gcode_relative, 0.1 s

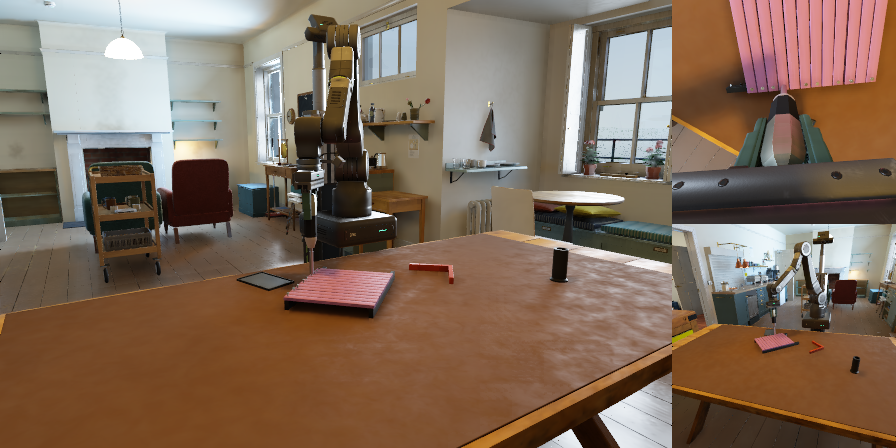R 357 -334 207, 0 -1 -100, 67 -74 0, 33. Base. Camera 1463 -921 415, -84 51 -19, 52 85 -1

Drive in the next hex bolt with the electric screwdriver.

G91 G1 X0.0 Y0.0 Z0.0 A0.0 B0.0 C0.0 S0.3
